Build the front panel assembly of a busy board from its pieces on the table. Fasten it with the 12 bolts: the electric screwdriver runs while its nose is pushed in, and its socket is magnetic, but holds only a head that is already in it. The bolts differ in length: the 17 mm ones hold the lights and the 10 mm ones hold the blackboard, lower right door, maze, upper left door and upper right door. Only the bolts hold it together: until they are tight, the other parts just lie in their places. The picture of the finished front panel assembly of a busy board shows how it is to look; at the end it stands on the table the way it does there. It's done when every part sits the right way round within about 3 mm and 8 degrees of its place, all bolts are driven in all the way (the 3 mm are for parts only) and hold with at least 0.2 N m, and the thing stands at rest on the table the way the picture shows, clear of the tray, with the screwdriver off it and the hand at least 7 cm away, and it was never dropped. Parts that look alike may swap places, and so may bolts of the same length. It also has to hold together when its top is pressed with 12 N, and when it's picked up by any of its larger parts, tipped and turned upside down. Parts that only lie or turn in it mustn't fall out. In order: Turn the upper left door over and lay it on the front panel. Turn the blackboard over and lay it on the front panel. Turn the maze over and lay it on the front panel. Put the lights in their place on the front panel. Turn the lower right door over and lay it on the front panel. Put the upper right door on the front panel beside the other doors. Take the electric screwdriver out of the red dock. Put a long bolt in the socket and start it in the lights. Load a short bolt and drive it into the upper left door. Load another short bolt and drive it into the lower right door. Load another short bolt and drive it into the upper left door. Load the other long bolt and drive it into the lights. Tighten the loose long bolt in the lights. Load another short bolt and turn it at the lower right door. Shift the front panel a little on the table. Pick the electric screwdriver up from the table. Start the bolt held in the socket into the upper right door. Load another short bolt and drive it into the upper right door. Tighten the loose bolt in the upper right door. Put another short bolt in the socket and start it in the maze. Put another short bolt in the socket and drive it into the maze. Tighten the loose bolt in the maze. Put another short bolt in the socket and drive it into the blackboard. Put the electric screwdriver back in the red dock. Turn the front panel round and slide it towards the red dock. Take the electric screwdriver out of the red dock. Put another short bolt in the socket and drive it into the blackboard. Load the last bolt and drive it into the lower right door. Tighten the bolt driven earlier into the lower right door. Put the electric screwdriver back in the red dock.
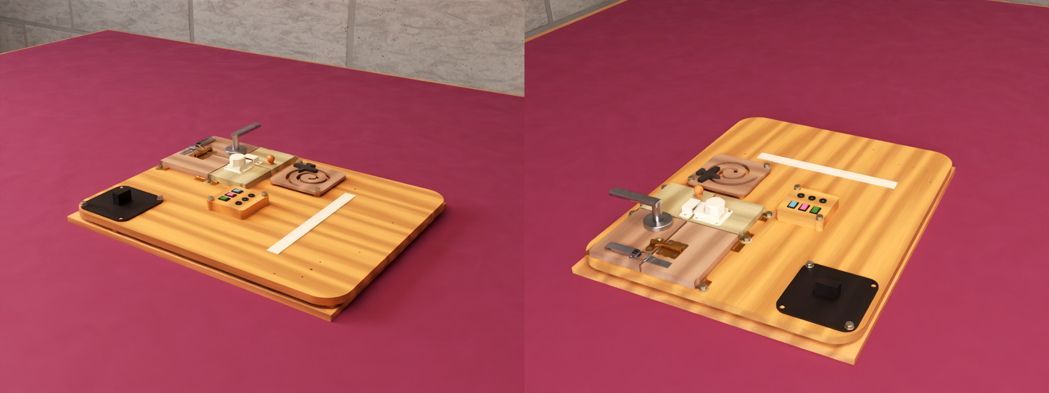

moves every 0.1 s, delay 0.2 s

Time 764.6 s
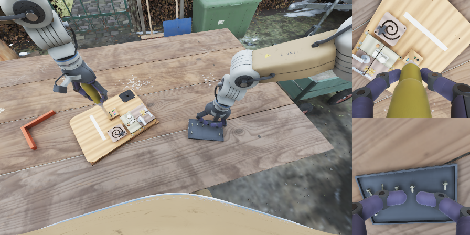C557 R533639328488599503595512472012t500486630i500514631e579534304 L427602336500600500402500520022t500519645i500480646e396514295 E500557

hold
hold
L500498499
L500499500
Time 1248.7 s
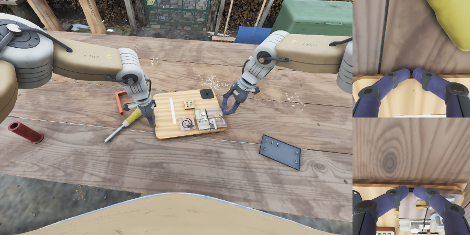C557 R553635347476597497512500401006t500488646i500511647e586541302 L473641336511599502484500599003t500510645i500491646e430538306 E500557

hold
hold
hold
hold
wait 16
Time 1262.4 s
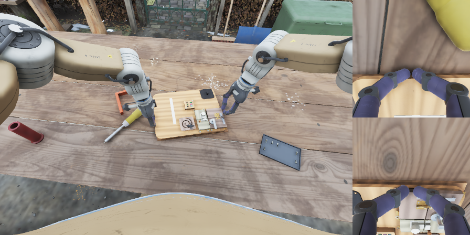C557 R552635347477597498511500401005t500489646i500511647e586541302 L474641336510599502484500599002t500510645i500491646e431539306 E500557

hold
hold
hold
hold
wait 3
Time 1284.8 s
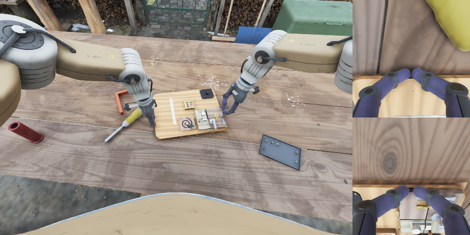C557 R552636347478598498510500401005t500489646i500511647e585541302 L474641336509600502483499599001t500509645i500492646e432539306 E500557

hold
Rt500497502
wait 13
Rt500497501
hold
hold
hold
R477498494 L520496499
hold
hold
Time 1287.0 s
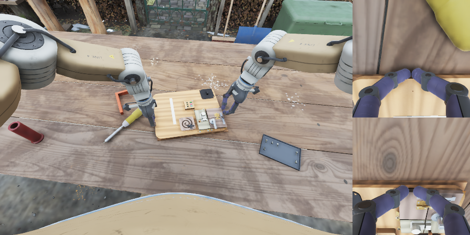C557 R552636347478598498510500401006t500488646i500511647e585541302 L474641336509600502483499599001t500509645i500492646e432539306 E500557

Rt500498502 L520497500
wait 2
R476499495
hold
Rt500498501
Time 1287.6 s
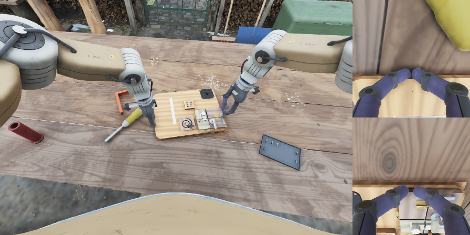C557 R552635347479598498510500400006t500488646i500511647e586541302 L474641337509600502483499599001t500509644i500492646e432539306 E500557

hold
hold
hold
hold
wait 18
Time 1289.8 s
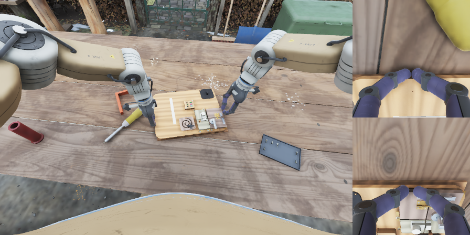C557 R552635347479598498510500400005t500489646i500511647e585541302 L474641337509600502483499599001t500509644i500492646e432539306 E500557

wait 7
R477498494
hold
R477498495
hold
R477497495
hold
Rt500499501
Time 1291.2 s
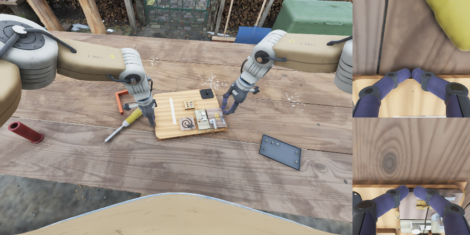C557 R552635347479598498510500400006t500488646i500511647e585541302 L474641337509600502483499599001t500509644i500492646e432539306 E500557

hold
hold
hold
hold
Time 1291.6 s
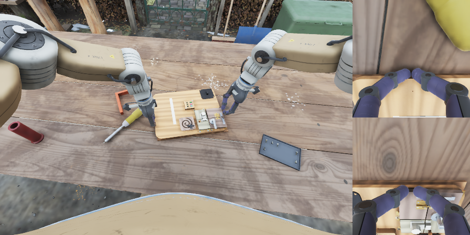C557 R552635347479598497510499400006t500488646i500511647e585541302 L474641336509600502483499599001t500509644i500492646e432539306 E500557

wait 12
Rt500500501
hold
hold
Rt500499500
hold
hold
hold
hold
hold
Rt500500501
hold
hold
hold
hold
Rt500501500
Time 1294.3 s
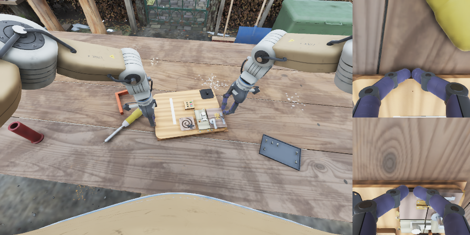C557 R552635347479598497510500400006t500488646i500511647e585541302 L474641336509600502483499599001t500509644i500492646e432539306 E500557

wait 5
Rt500500499
hold
hold
R478496495t500501500i500501500
Rt500501501
hold
R513503499500502497500 L492501499500499502500
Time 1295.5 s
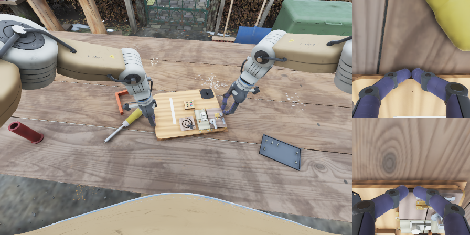C557 R552635347479598497510499400006t500488645i500510646e585541302 L474641336509600502483499599001t500509644i500492646e432539306 E500557

hold
hold
Ri500501501 L499499498
Rt500498500
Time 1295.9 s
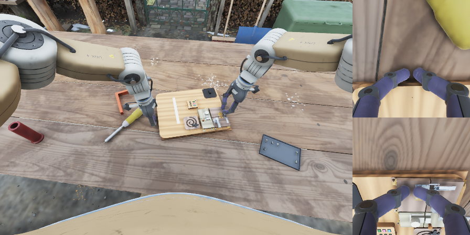C557 R552635347479598498510500401004t500490646i500510646e585540302 L474641337510599502483499599004t500511646i500490646e432539306 E500557

R501502497t500498501 Li500499500
Rt500497501
Ri500502502
hold
Ri500503502
hold
Ri500504502
hold
Rt500497501i500505502
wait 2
Ri500506502
Ri500506503
hold
Ri500506503
Ri500507503
Rt500498501
hold
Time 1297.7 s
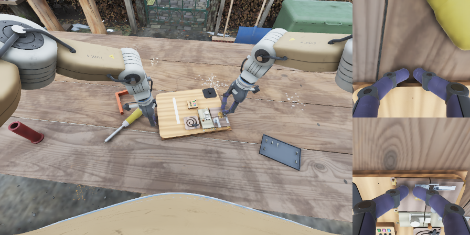C557 R552634347479598498510500401005t500488646i500510646e585540302 L474641337510599502483499599005t500511646i500489646e432539306 E500557

hold
Ri500508503
hold
R500502498
hold
Rt500498501i500508503
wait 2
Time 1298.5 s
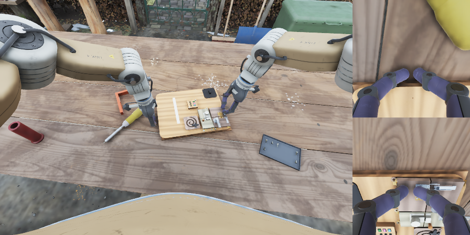C557 R552634348479598498510500401006t500489646i500511646e585540302 L474641337510599502483499599005t500511646i500489646e432539306 E500557

hold
Rt500499501
hold
hold
Ri500508503
hold
hold
hold
hold
hold
hold
hold
Rt500498500
hold
hold
hold
hold
hold
hold
Rt500501500
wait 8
Ri500508504
hold
hold
hold
R500501497i500508503
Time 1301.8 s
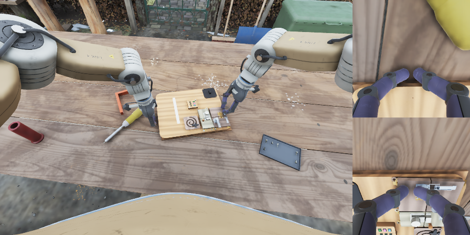C557 R552634348479598498510500401006t500488646i500511647e585540303 L474641337510599502483499599005t500511646i500489646e432539306 E500557

R501499497
R501497497
R500495497
R500496497
Ri500501500
Ri500495498
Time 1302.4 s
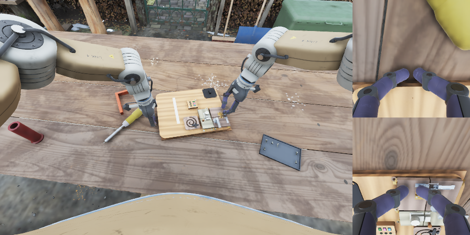C557 R552633347479598498510500401011t500488646i500516649e586540302 L474641336510600502483499599005t500511646i500489646e432539306 E500557

Ri500494497
R499498498i500494498
hold
hold
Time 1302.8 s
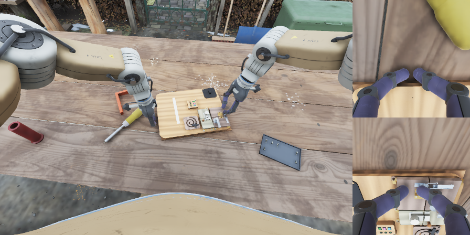C557 R552633347479598498510500401011t500488646i500515649e586539302 L474641336510600502483499599005t500511646i500489646e432539306 E500557

hold
hold
hold
hold
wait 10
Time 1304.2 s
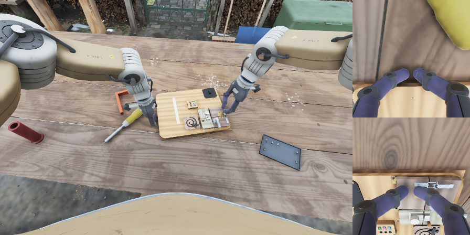C557 R552633347479598498510500401006t500488646i500511647e586539302 L474641336510600502483499599005t500511646i500489646e432539306 E500557

hold
hold
hold
hold
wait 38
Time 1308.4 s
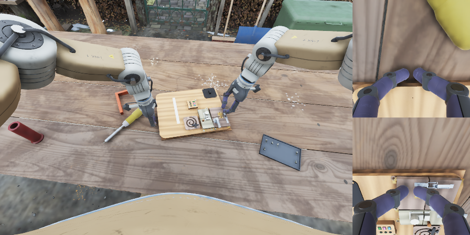C557 R552633347479598498510500401006t500488646i500511647e586539302 L474641336510600502483499599005t500511646i500489646e432539306 E500557

hold
hold
hold
hold
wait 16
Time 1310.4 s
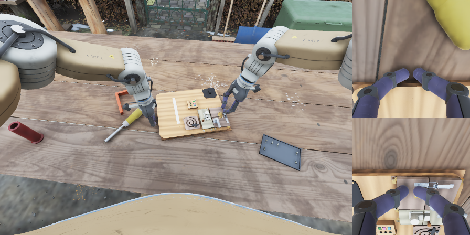C557 R552633347479598498510500401006t500488646i500511647e586539302 L474641336510600502483499599005t500511646i500489646e432539306 E500557

hold
hold
hold
hold
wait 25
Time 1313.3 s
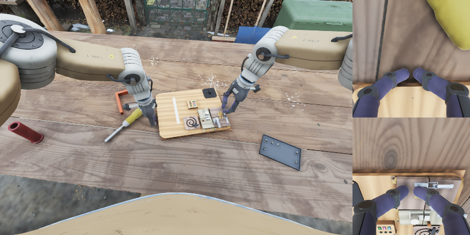C557 R552633347479598498510500401006t500488646i500511647e586539302 L474641336510600502483499599005t500511646i500489646e432539306 E500557

hold
hold
hold
hold
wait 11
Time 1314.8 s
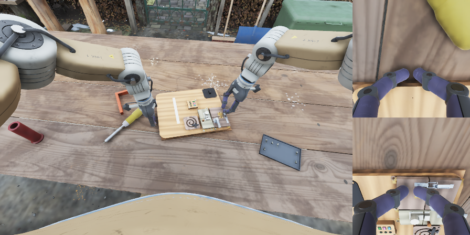C557 R552633347479598498510500401006t500488646i500511647e586539302 L474641336510600502483499599005t500511646i500489646e432539306 E500557

hold
hold
hold
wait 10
R500498498
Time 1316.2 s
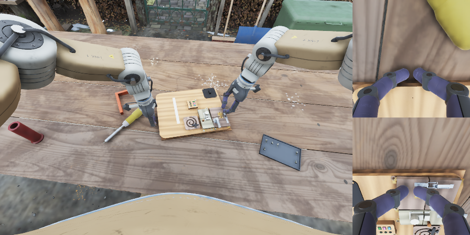C557 R552633347479598498510500401006t500488646i500511647e586539302 L474641336510600502483499599005t500511646i500489646e432539306 E500557

R503498499 L498496498
R506497499 L497494499
R510495500500499499500 L495493503501500501500
R511495500501498497500t500501500 L494493507502500501500i500502499
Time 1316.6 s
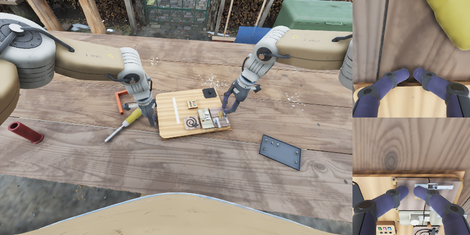C557 R553633347479598498510500401006t500488646i500511647e586539302 L474640336510600502483499599005t500511646i500489646e432538306 E500557

R509496500502496493500 L495494514504500502500t500496499i500506498
R506497500503494489500t500502500i500497499 L496495520505500503500t500493497i500511495
R502498500504492486500t500501500i500499500 L496496523506500504500t500490495i500515493
R500499500505491485500t500505500i500494500 L496497525507500504500t500489495i500517492e514510498
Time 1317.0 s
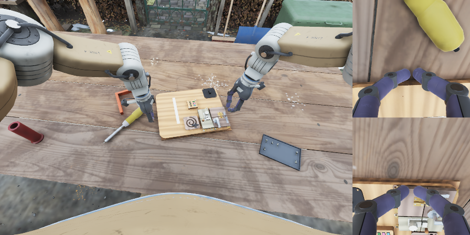C557 R558632348486599499515501401005t500489646i500511647e586538302 L472638341507600506483495598000t500509645i500493645e432537306 E500557

R500500500505491484500t500505500i500495500 L495498525508500504500t500481490i500528483
R500499500505492483500t500502499i500497499 L495498524507500504500t500479488i500529480
R500498500504492484500t500510495i500485492 L496497525507500504500t500477486i500532477e520514495
R500500500504491485500t500519490i500473484 L497498523507500504500t500475484i500534474
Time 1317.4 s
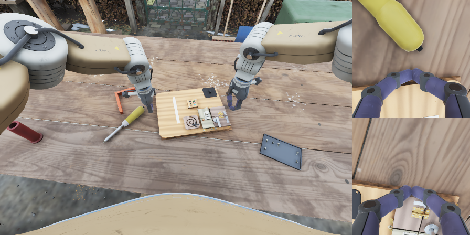C557 R559631349508600505528502404000t500493647i500507647e579535304 L470636353502599516484485598000t500507644i500496644e437538305 E500557

R499502499504492487500t500526484i500463474 L497499519506500503500t500475484i500535474
R499504499503495490500t500529481i500459469 L499500515505500502500t500477486i500532477e524520491
R498505499501497494500i500459468 L502502508
R497506498501499497500t500528481 L503504501t500475484i500535474
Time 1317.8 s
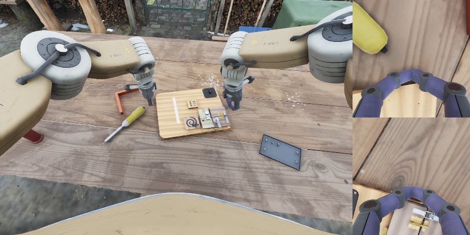C557 R559633349527596512539501408000t500495645i500505646e568535305 L469637363497597524485476596000t500506644i500496644e445544303 E500557

R498506497e495512499 L504503499501500501500
R499502498 Li500535473
R500501498 L501499497
L499499496
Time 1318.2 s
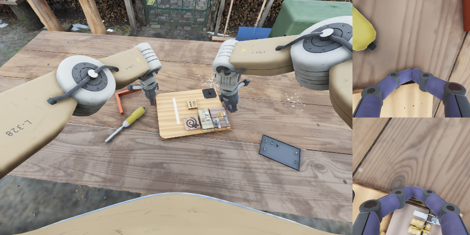C557 R559637350531594514540500409000t500496645i500505646e564540304 L471640366496597525485475596000t500506644i500496644e454552299 E500557

hold
hold
hold
hold
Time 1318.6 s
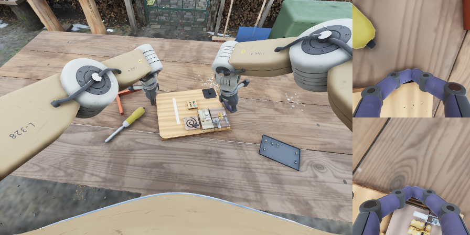C557 R559637350531594514540500409000t500496645i500505646e563541304 L471640366496597525485474596000t500506644i500496644e455553298 E500557

hold
hold
hold
hold
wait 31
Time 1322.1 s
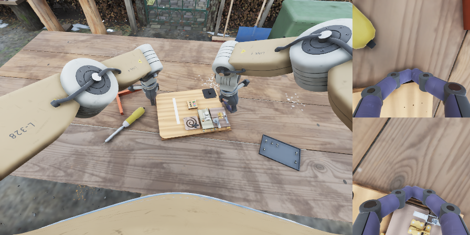C557 R559637350531594514540500409000t500496645i500505646e563540304 L471640366496597525485474595000t500506644i500496644e455553298 E500557

hold
hold
hold
hold
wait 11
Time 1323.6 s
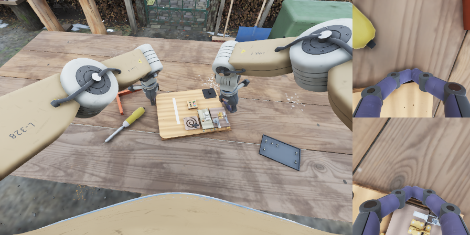C557 R559637350531594514540500409000t500496645i500505646e563540304 L471640366496597525485474595000t500506644i500496644e455553298 E500557

hold
R499498499
R498499499 L499499496
R498499499
R498499499 L499499497
R498499499 L499499497
R498499499 L500499496
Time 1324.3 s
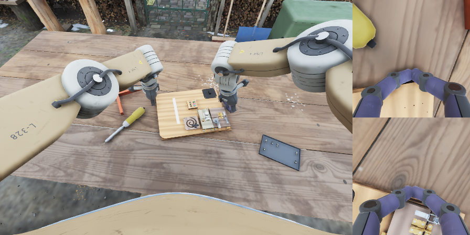C557 R558637350531594513540500409000t500496645i500505646e563541304 L471641365496597525485474596000t500506644i500496644e455553298 E500557

R498499500
R498499499 L499499497e497499502
hold
hold
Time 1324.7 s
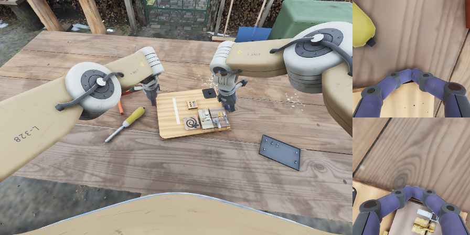C557 R557638351531594514540500409000t500496645i500505646e561541304 L472641366496597525485474595000t500506644i500496644e456554297 E500557

R500498499
hold
hold
hold
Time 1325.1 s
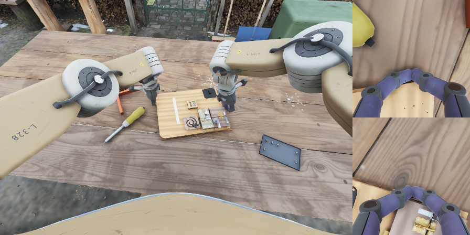C557 R557637351531594514540500409000t500496645i500505646e561541304 L472641366496597525485474595000t500506644i500496644e455553298 E500557

hold
hold
hold
hold
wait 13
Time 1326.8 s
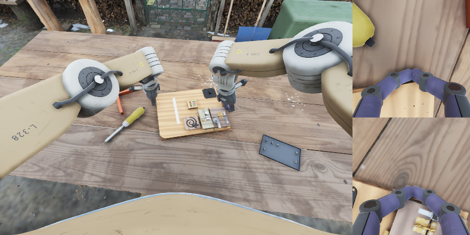C557 R557637351531594514540500409000t500496645i500505646e561541304 L472641366496597525485474595000t500506644i500496644e455553298 E500557

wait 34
L499497496
R499498498
L499498496
R499499499 L500498496
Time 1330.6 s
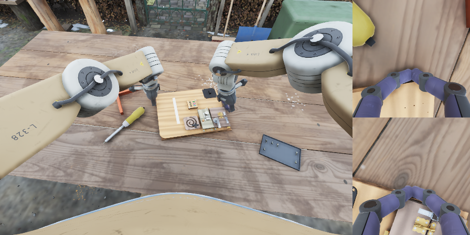C557 R557637351531594514540500409000t500496645i500505646e561541304 L472641366496597525485474595000t500506644i500496644e455553298 E500557

R499499499 Le498499501
R499498498
hold
hold
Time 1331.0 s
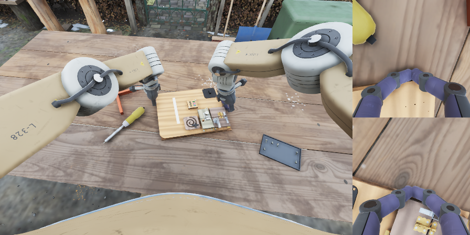C557 R556637351531594514540500409000t500496645i500505646e560541304 L472640365496597525485474595000t500506644i500496644e455552298 E500557

hold
hold
hold
hold
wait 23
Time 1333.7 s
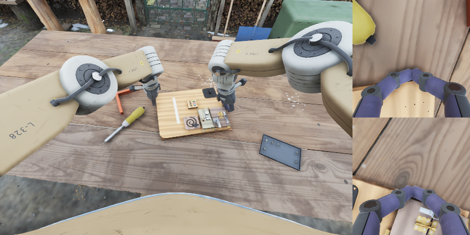C557 R556637351531594514540500409000t500496645i500505646e560541304 L472640365496597525485474595000t500506644i500496644e455551299 E500557

hold
R499498498
L499498496
R499499498
R498499498 L500498497
L500496496
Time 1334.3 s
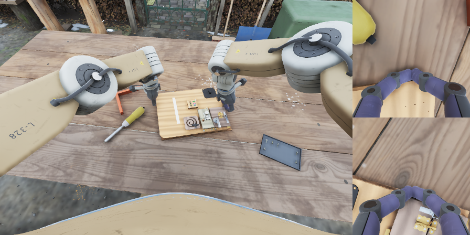C557 R556637351531594514540500409000t500496645i500505646e560541304 L472640365496597525485474595000t500506644i500496644e455551299 E500557

L500496496
R498499499
hold
R498498498500499500500
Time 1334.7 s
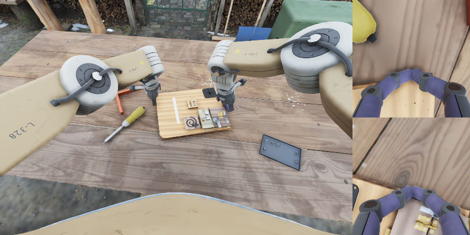C557 R556637351531594514540500408000t500496645i500505646e560541304 L473640365496597525485474595000t500506644i500496644e455551298 E500557

hold
hold
hold
hold
